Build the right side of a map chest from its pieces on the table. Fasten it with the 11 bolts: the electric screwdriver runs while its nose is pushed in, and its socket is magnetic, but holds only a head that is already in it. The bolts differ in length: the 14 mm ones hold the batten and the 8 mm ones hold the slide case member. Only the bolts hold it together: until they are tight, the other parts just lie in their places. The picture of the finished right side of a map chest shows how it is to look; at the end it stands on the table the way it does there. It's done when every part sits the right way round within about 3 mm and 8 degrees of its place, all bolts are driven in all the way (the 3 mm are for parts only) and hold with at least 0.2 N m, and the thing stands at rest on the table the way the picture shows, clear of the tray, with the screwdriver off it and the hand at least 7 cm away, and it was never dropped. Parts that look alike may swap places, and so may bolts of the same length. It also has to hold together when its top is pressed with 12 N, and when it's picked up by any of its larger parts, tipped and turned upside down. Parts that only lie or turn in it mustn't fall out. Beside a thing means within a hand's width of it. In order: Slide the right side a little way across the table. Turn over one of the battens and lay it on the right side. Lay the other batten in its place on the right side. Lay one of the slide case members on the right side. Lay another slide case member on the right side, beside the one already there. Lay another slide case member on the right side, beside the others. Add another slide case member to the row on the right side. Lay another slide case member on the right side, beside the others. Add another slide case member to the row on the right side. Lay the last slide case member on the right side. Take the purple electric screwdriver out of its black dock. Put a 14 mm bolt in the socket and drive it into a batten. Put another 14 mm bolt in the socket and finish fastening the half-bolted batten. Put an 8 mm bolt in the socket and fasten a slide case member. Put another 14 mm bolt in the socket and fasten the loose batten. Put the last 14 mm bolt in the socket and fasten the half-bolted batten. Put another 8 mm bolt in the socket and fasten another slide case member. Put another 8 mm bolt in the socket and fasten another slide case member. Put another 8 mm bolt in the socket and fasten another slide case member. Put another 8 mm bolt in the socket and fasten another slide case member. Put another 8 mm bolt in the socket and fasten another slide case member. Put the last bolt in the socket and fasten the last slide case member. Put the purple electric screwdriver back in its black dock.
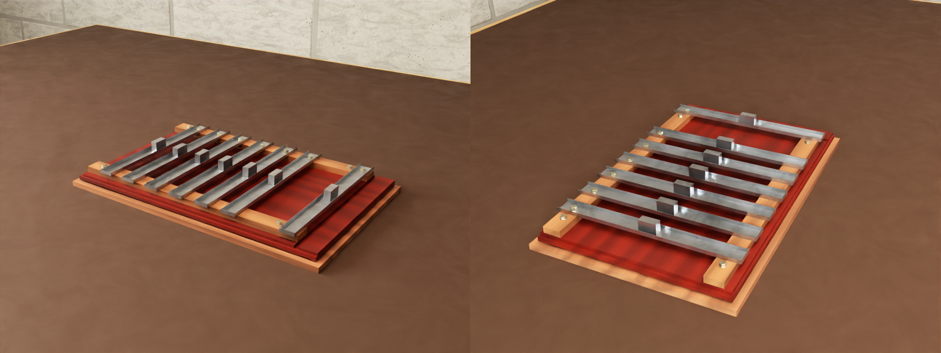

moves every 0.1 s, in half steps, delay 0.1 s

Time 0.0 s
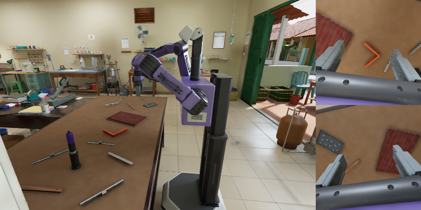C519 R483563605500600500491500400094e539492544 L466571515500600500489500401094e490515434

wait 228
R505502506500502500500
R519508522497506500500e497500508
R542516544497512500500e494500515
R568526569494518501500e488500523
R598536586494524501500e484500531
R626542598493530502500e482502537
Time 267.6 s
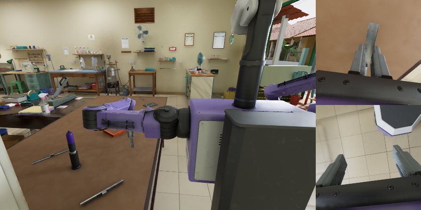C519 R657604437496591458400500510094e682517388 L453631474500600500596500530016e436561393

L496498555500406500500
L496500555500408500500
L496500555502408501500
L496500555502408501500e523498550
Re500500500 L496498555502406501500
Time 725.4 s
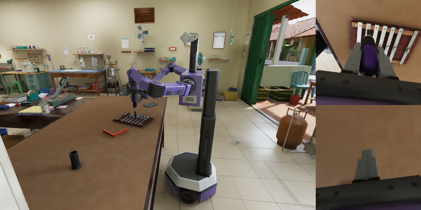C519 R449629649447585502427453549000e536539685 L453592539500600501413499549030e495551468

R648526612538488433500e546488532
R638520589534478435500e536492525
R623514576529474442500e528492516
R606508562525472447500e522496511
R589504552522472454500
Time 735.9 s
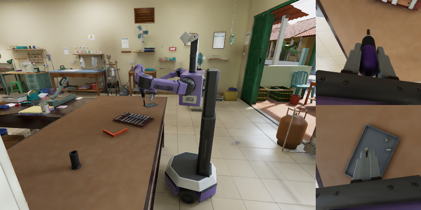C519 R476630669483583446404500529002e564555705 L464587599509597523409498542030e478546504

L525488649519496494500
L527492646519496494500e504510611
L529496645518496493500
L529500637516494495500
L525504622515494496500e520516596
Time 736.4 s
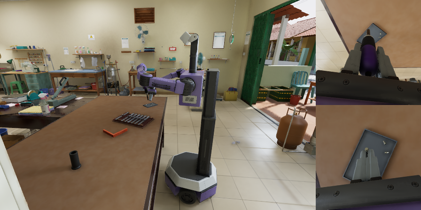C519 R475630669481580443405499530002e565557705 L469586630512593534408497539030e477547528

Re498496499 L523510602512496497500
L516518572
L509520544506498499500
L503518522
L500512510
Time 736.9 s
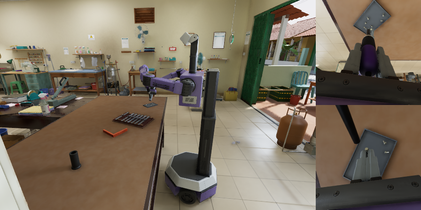C519 R476630669481580443405499530002e565557705 L472589648513591540407497537030e481551544

hold
hold
hold
L501498498
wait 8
L500498500
L496500502
L492504504
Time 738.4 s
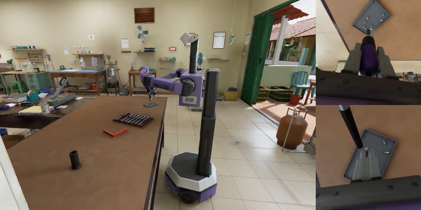C519 R476630669481580443405499530002e565557705 L472590649512591540407496536030e481551545

L489508504
L491512506
L495514506
R500498500 L498514506
L499512504
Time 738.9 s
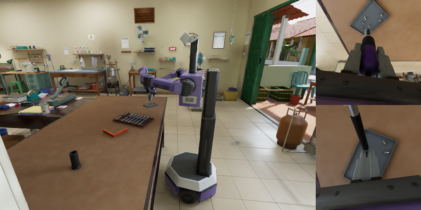C519 R475630669481580443405499530002e565557705 L471593650512591540407496536030e482553547

L500508503
R501498498 L502506501
hold
hold
hold
hold
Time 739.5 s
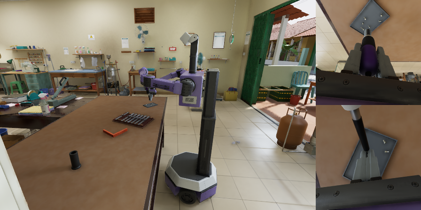C519 R476631669481580443405499530002e565557705 L471594651513591540407497537030e482553547

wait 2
L499502502
hold
L496500502
hold
L496502502
hold
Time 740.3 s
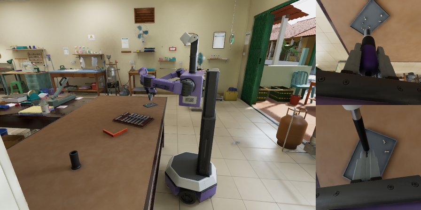C519 R476630669481580443405499530002e565557705 L470594651513591540407497537030e482553548

L500502500
L503502500
hold
hold
hold
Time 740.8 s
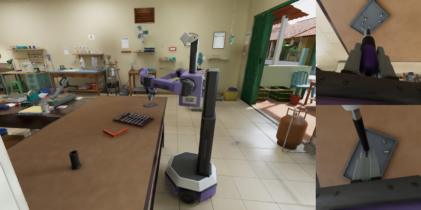C519 R476630669481580443405499530002e565557705 L471594651513591540407497537030e482553548

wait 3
L500500500503502502500
L500500500504516508500
L500500500506530515500
L502500501507540518500e500514503
L502498501508540519500
L500498500505528514500
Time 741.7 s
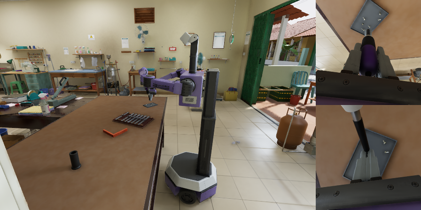C519 R476630669481580443405499530002e565557705 L471594651513590541413490549030e482554548

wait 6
L500500500
hold
hold
hold
hold
L502500501
hold
hold
hold
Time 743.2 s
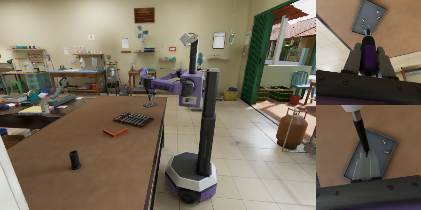C519 R476630669481580443405499530002e565557705 L471594651513591541421485559030e482555548

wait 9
R500498497500500500514
R500498497500500500510
hold
hold
R503502502 L498494499
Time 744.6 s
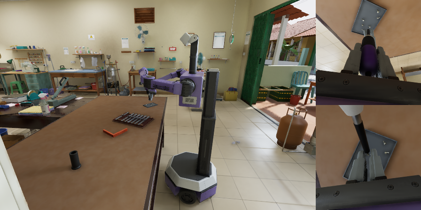C519 R475630669481580443405499530012e565557705 L471595651513590541421484559030e482555548

R504504505 L498488496
R506508509504500498500 L497480490
R506512512514500495500 L499472482
R507512510526500492505 L502468464497500500500
R507512508538500489500 L506470439493498502500e482482451
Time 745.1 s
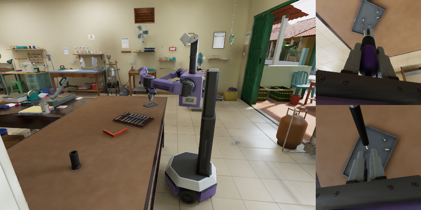C519 R476632670482582446405499530012e565557705 L470592649512590541421484559030e482554547

R506510505540500487500 L510480410488498503500
R504506501534500488497 L512488384484496505500
R503502500522500491500 L516498366481496506500e480476394
L519504356478496506500
L523506354478494506500e493478390
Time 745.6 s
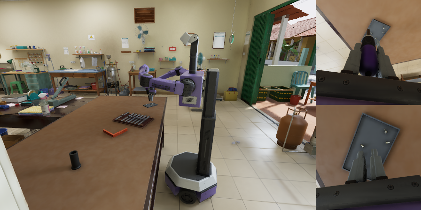C519 R477633671489594466405500530014e561551703 L473589629508594532420487558030e477549531

L524506353475494506500
L525508354476494505500e507476395
L527508352476494505500
R500500500 L527508352475494503500e520482397
L525508351475494503500
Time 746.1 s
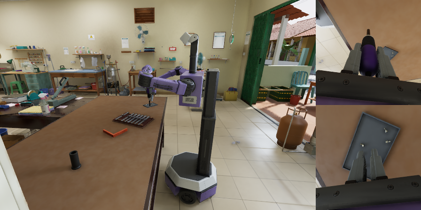C519 R477633671490594467405500530014e560550703 L478590598503599517417493556030e478544508

L522514361476494505500
R500498500502500501500 L519520382480494503500
L515528414486496502500e522508441
L511530446490496500500
L505528471
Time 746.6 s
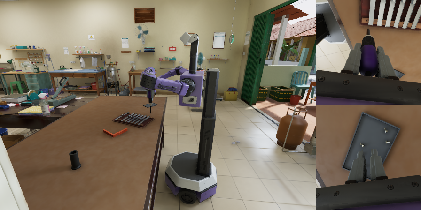C519 R477633671489594468405499530014e560550703 L482594573500600503415498553030e484542489

L502522487
hold
L501504498
hold
hold
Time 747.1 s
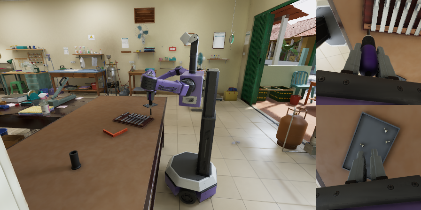C519 R477633671489594468405499530014e560550703 L483598571500600501415499553030e484544486

hold
hold
hold
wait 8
L496500495
L496500489
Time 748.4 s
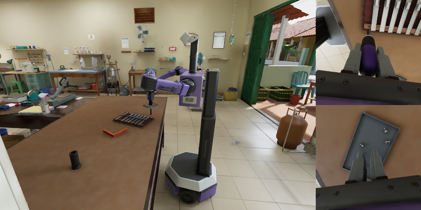C519 R477633671489594468405499530014e560550703 L483598571500600501415499553030e484544486

L494502488
L498502493
L500504497
L500504500
L500506500
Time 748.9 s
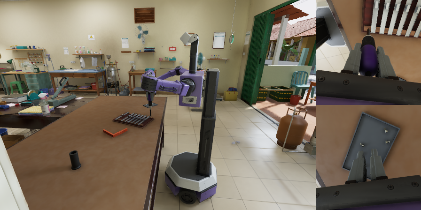C519 R477633671489594468405499530014e560550703 L482599569500600501415499553030e485545485

L500506500
L500506500
L500506500
hold
hold
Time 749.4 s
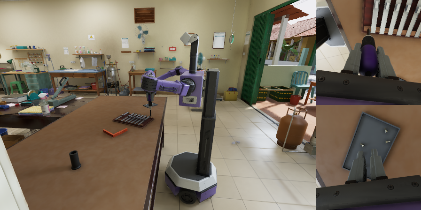C519 R477633671489594468405499530014e560550703 L482600569500600501415499553030e485546485

hold
R500500500
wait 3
L498498499
L498494499
R500500500
L498496499
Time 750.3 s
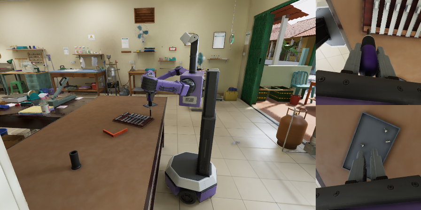C519 R477633671489594468405499530014e560550703 L482600569500600501415499553030e485545485

hold
L500498500
L500502500
L500504500
L500506500
L500504500
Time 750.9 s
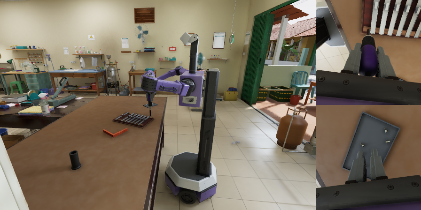C519 R477633671489594468405499530014e560550703 L481600569500600501415499553030e485545485

hold
L500500500
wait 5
L500504500
L500508500e496512502
hold
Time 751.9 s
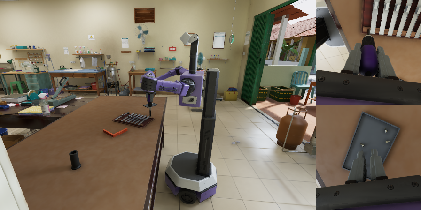C519 R477633671489594468405499530014e560550703 L481601569500600501415499553030e485546485

hold
L501506498
L501510498
L500514500
L500514500
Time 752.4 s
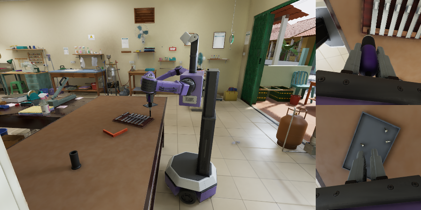C519 R477633671489594468405499530014e560550703 L481602569500600501415499553030e484547485

L500512500
hold
hold
hold
hold
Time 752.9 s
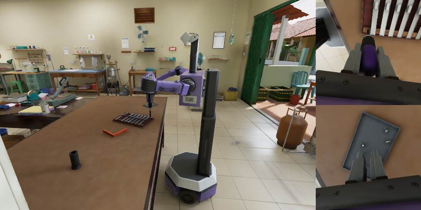C519 R477633671489594468405499530014e560550703 L481603569500600501415499553030e484548485

hold
L500508500
hold
hold
hold
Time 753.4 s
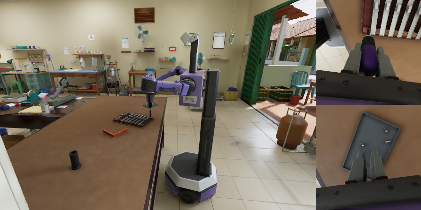C519 R477633671489594468405499530014e560550703 L481603569500600501415499553030e484548485

hold
hold
hold
L500510500
hold
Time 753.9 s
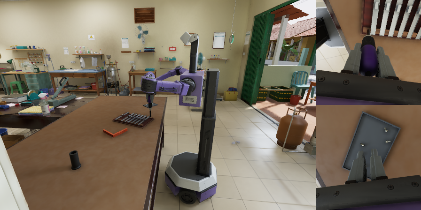C519 R477633671489594468405499530014e560550703 L481603569500600501415499553030e484548485

hold
hold
hold
L500510500
hold
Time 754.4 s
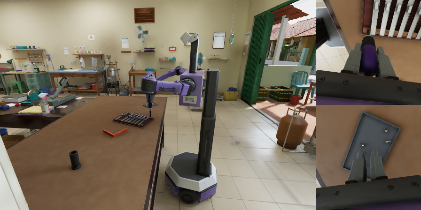C519 R477633671489594468405499530014e560550703 L481603569500600501415499553030e484548485

hold
hold
L497510500
hold
L500510500
